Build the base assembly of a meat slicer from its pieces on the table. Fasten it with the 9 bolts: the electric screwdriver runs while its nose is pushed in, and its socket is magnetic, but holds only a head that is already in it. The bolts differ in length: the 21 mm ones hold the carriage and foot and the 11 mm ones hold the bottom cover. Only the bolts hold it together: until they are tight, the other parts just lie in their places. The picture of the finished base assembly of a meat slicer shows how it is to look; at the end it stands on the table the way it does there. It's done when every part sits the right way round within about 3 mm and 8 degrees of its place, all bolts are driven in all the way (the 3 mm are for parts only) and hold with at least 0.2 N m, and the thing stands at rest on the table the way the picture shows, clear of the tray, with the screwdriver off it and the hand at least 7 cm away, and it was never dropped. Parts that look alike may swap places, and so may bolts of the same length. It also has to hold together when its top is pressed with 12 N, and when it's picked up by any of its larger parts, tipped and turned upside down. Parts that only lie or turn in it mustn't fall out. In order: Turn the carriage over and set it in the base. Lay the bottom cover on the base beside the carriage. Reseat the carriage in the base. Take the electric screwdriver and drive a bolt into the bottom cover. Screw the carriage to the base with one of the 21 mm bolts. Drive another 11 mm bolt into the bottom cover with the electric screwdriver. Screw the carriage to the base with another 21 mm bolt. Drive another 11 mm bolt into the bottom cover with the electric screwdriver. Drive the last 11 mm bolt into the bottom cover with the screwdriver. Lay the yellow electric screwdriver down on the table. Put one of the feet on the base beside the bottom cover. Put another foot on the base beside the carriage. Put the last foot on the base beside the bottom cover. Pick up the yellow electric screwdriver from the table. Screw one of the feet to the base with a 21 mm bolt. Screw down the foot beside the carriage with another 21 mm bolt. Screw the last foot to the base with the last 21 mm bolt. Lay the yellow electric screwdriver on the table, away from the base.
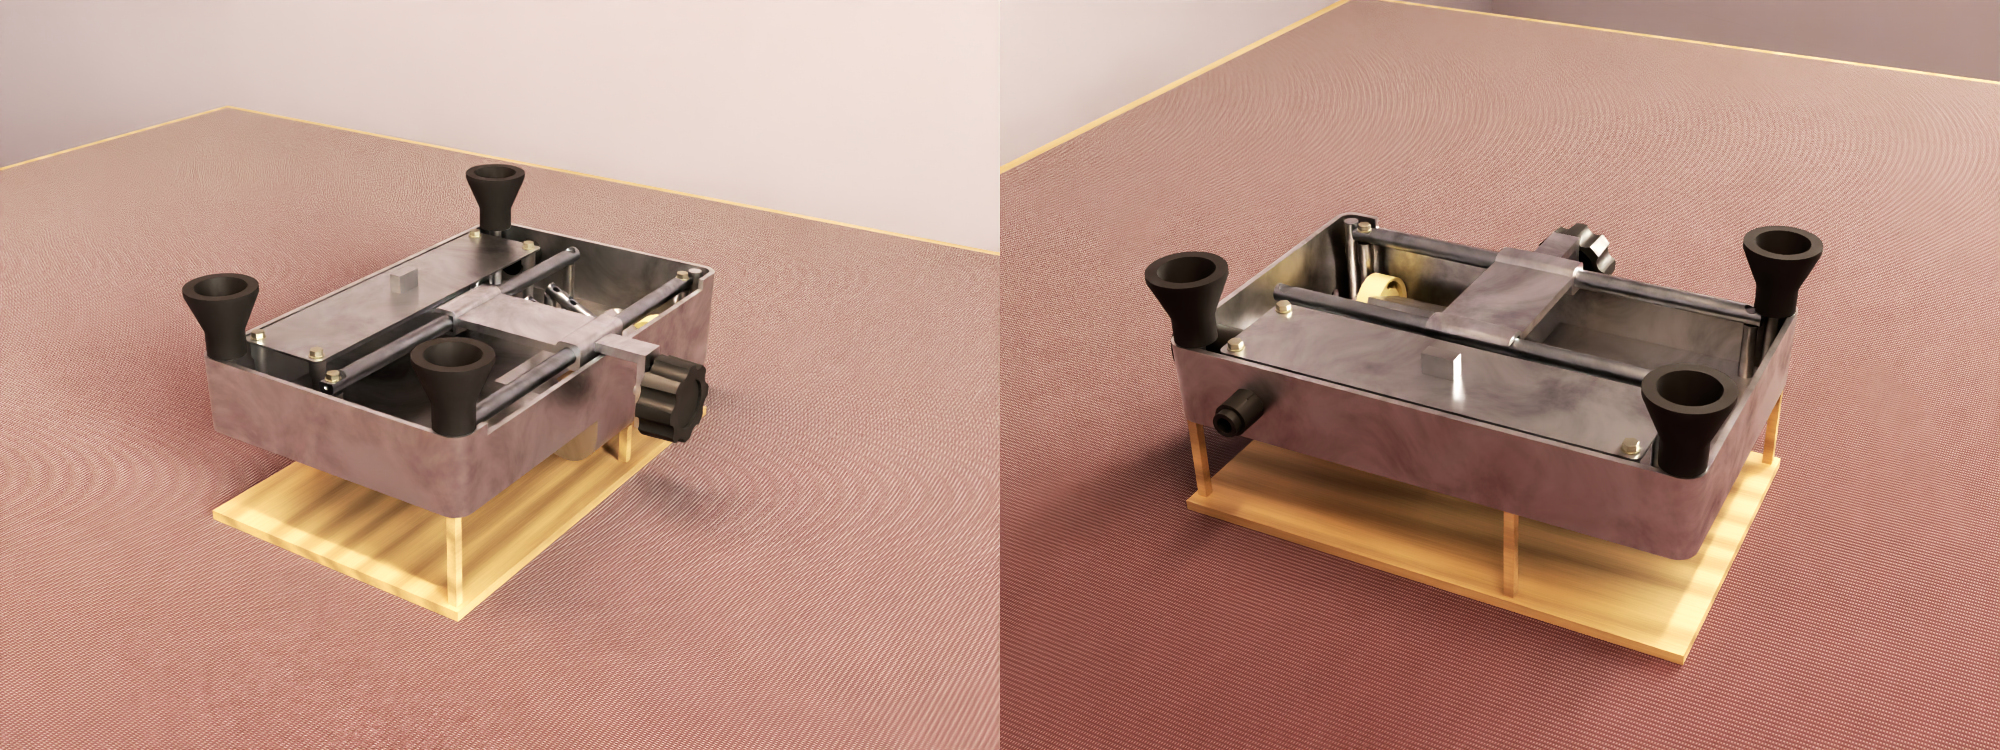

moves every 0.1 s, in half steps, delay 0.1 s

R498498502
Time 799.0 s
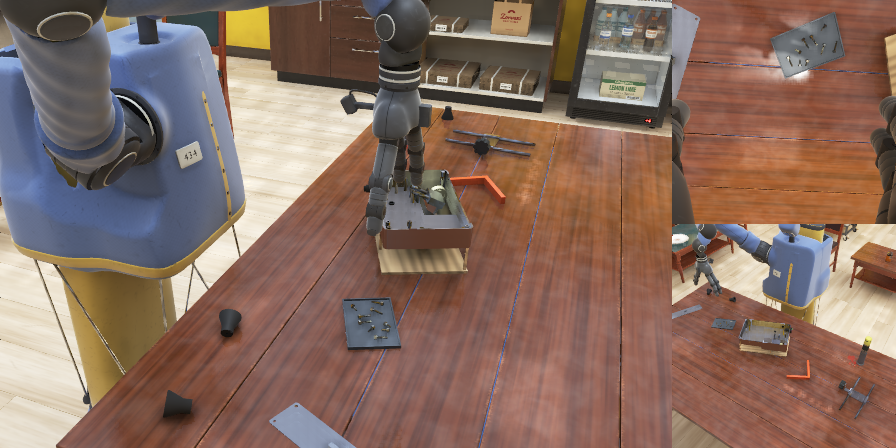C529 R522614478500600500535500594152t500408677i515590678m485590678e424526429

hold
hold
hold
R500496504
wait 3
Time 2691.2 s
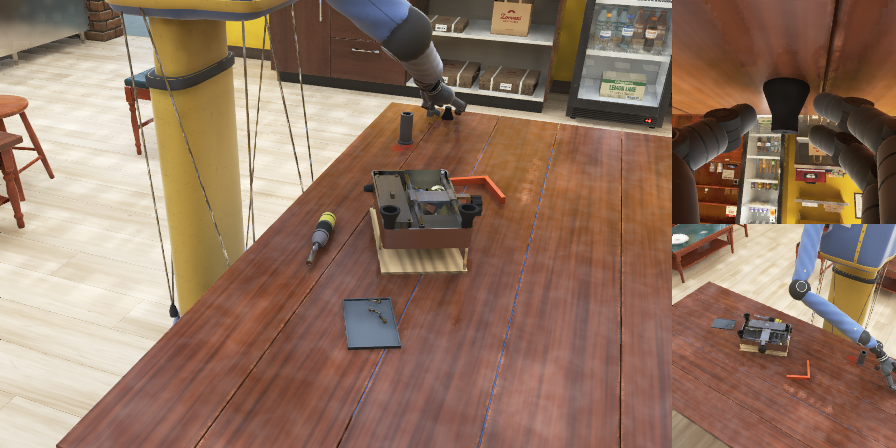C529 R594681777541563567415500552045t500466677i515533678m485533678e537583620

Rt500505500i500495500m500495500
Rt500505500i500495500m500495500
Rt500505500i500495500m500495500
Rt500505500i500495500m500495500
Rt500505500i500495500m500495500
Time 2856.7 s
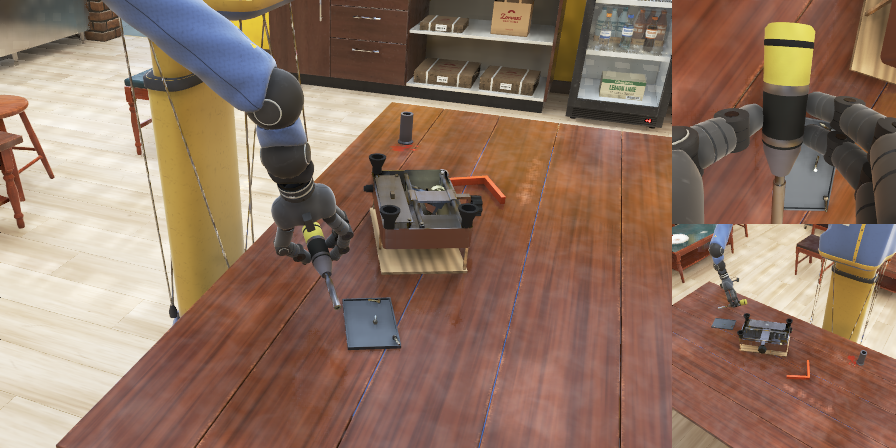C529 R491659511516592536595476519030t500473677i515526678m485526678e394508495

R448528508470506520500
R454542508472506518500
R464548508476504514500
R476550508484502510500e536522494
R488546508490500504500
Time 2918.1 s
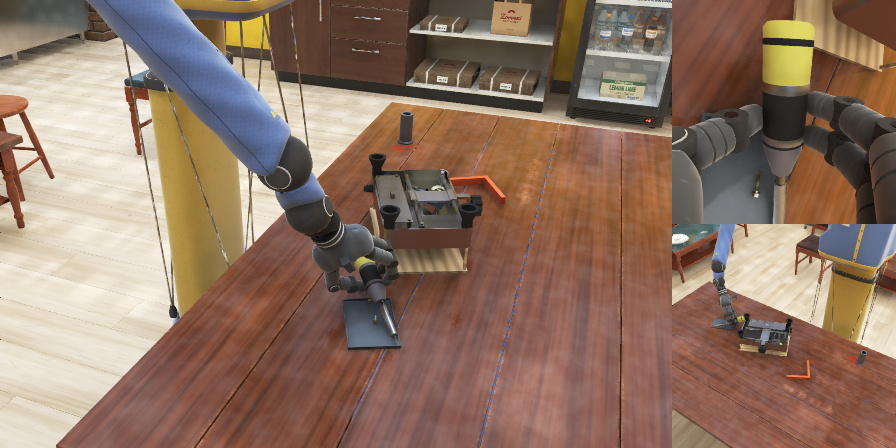C529 R517677513542580542586450509030t500473676i515526678m485526678e409522494

R500494502492496518500
R500494502494496518500
R502494502494494518500
R502494502494494518500
R502494502494496518500
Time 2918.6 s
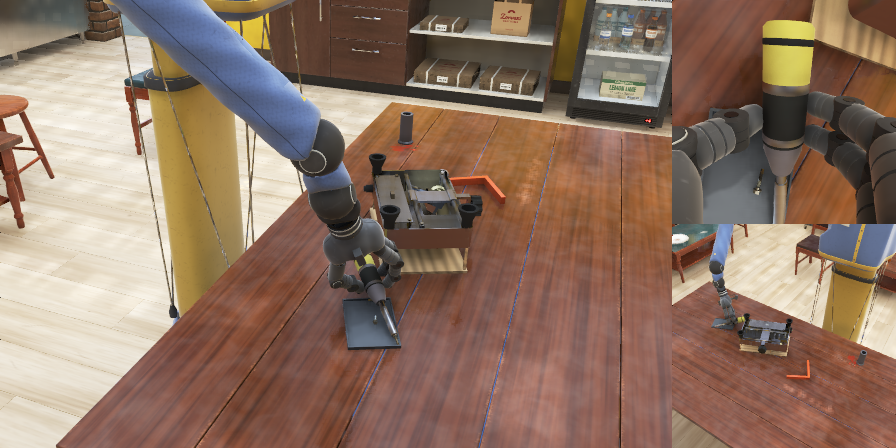C529 R517677513527588538592465517030t500473676i515526678m485527678e416522493

R500494502496496518500
R500494504496494520500t500521492
R502494502494494520500
R502494504494494518500
R502494504494494518500e558504502
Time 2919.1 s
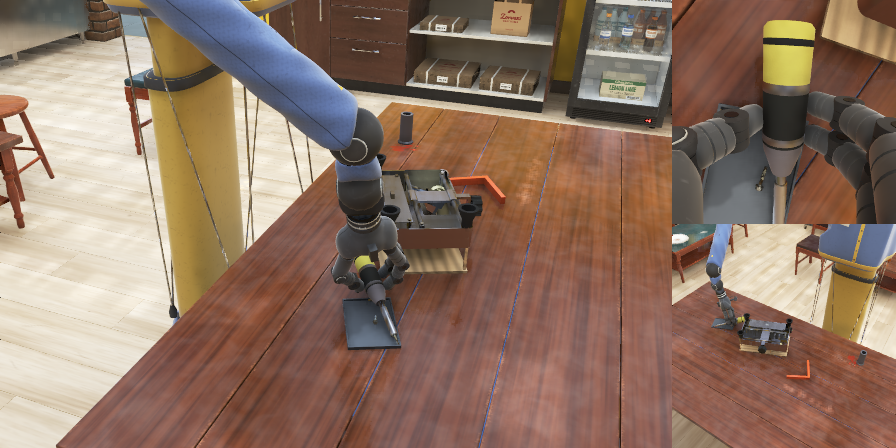C529 R518677513511593535596481522030t500473676i515526678m485527678e426523493

R500494504494494518500
R502494502494494518500
R502494504494494518500
R502494504494494518500
R502494504494496518500
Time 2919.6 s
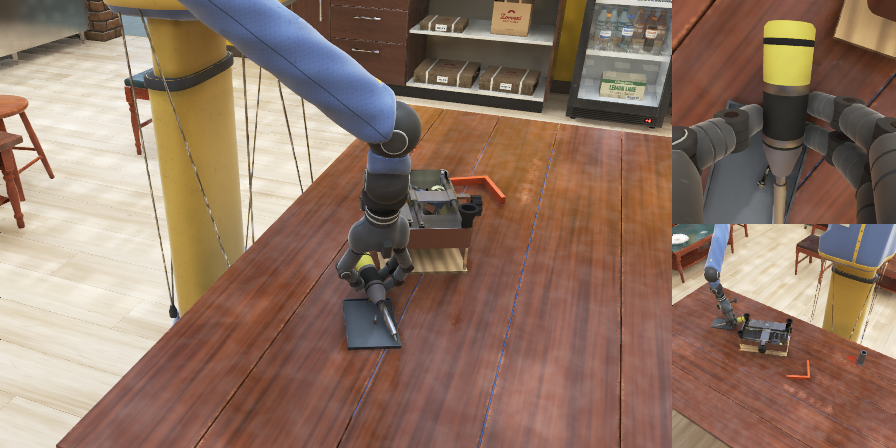C529 R518677513494595530596497528031t500473676i515526678m485527678e439524494

R502494504494496520500
R502496504494494520500
R504496504494494518500
R504496504494494518500
R504496504494494518500
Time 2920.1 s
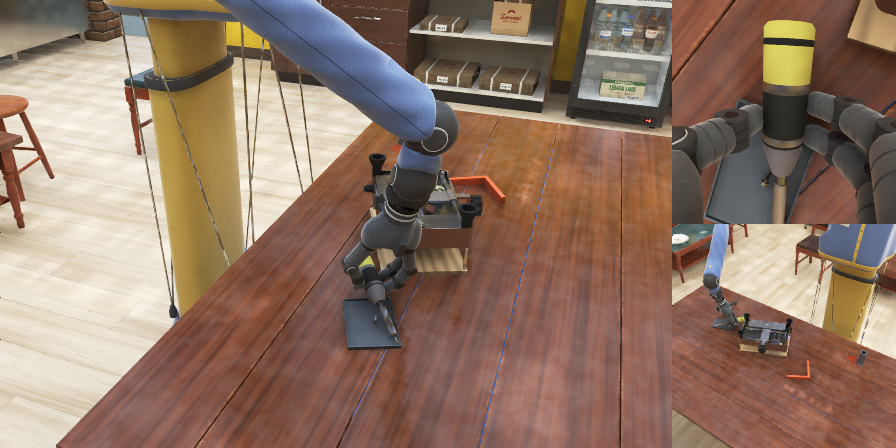C529 R518677513477594525594514532031t500473676i515526678m485527678e453526496

R502496504494494518500
R502494504494494518500
R502496504494494518500e572510525
R502496504494494518500e578506527
R502496504496494518500e578506531
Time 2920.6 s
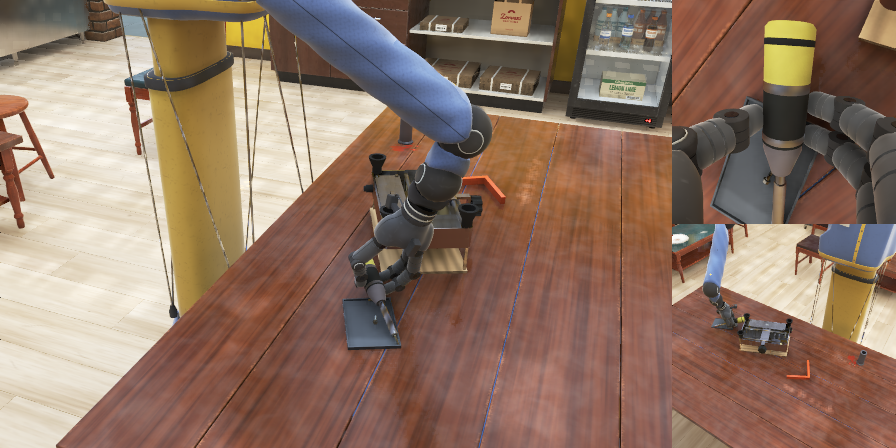C529 R518677513461590519588531535031t500473676i515527678m485527678e469528501

R502496504494494518500e578508533
R500498506494494518500i500482494e576510537
R500498506494494516500e574512537
R502496502496496510500m500484496
hold
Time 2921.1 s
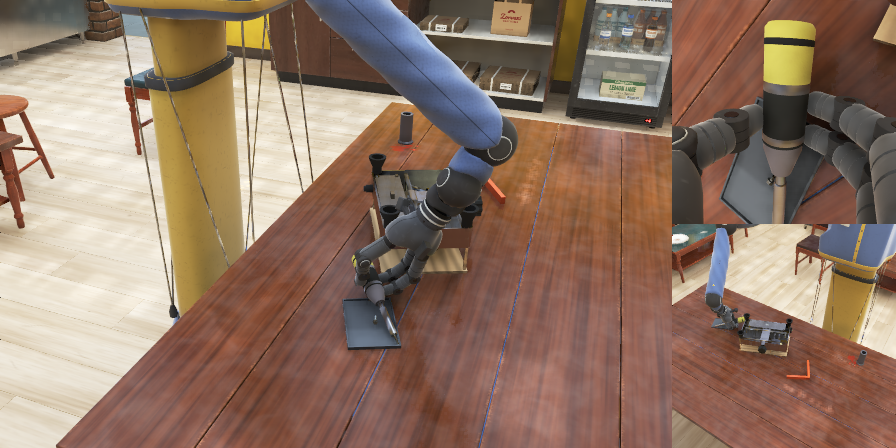C529 R518678513446584513581546537031t500473676i515527678m485527678e487528508

hold
Rm500484495
hold
R500494504500500502500
hold
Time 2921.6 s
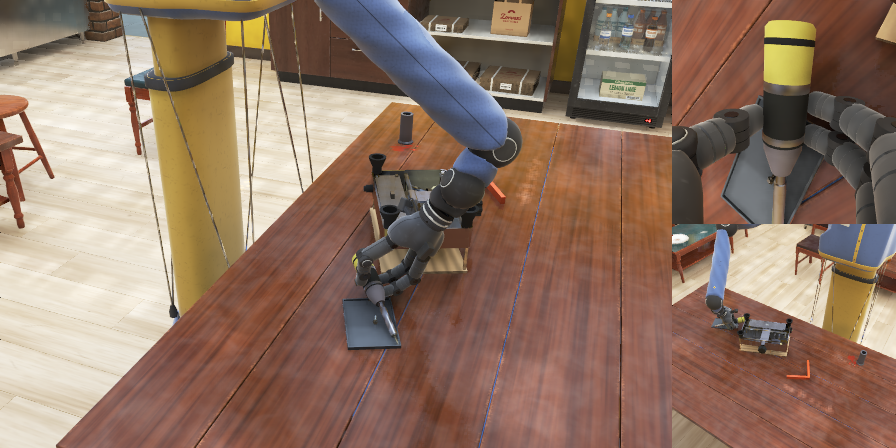C529 R519678513445583512580548537031t500473676i515527678m485527678e489529509

hold
hold
hold
hold
hold
hold
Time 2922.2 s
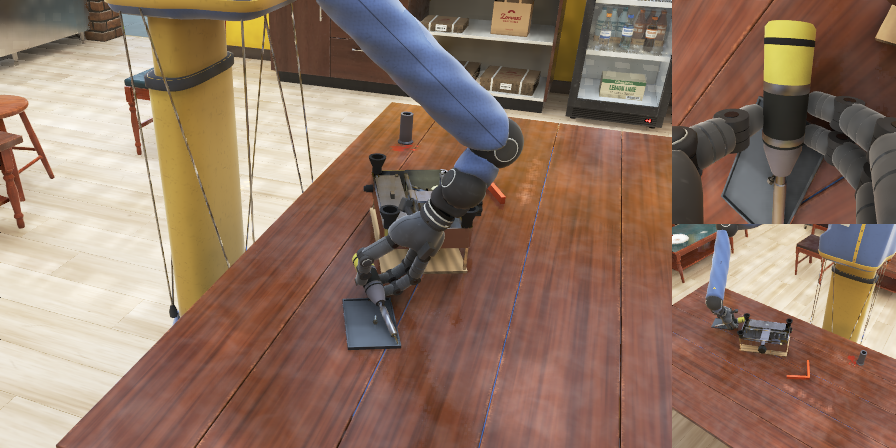C529 R519678513444582512579548537031t500473676i515527678m485527678e490529510

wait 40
R500494500
hold
R500494500
Rt500520492
hold
hold
hold
hold
hold
hold
hold
hold
hold
hold
hold
hold
hold
hold
hold
hold
hold
hold
hold
hold
hold
hold
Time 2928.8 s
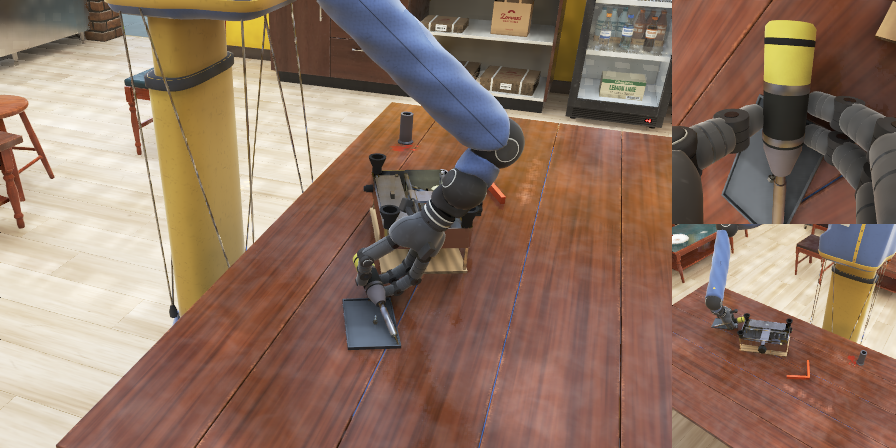C529 R519677513444582512579548537031t500473676i515527678m485527678e490529510

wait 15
Rt500520493
hold
hold
hold
hold
hold
hold
hold
hold
hold
hold
hold
Rm500483495
hold
hold
hold
R498490506m500483494
R498482510
R494470506506500500500e504482498
R490460500512500502500e512470500
R490458496514500504500
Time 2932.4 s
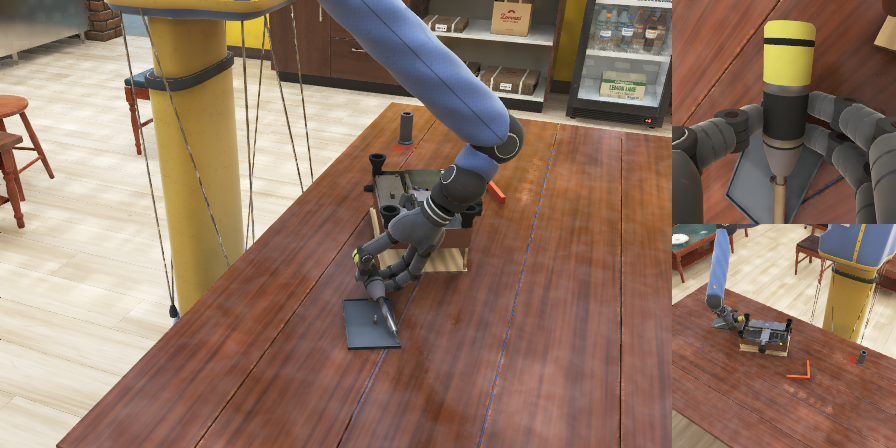C529 R518675514444582513579548538031t500473676i515527678m485527678e489526509

R490464496512500504500
R494476498508500504500
hold
R498494504
hold
